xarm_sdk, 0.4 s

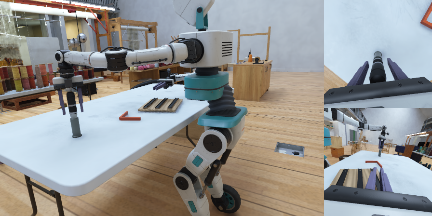R 499 -154 124, 0 99 -15, 100 0 0, 13. L 524 527 134, -1 0 -100, -57 -82 0, 70. Base. Camera -412 1152 409, 53 -80 -26, -84 -54 -5
right.set_servo_cartesian([498.8, -154.2, 124.3, -179.4, -81.5, 89.5])
right.set_gripper_position(85)
left.set_servo_cartesian([523.9, 526.7, 133.8, 179.9, 0.3, -34.9])
left.set_gripper_position(465)
base.move(0.0, 0.0, 0.0)

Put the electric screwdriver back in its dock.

right.set_servo_cartesian([498.8, -154.2, 124.5, -179.4, -81.5, 89.6])
left.set_servo_cartesian([523.7, 527.0, 170.6, 179.9, 0.4, -34.9])
base.move(-0.2, 0.0, 0.0)
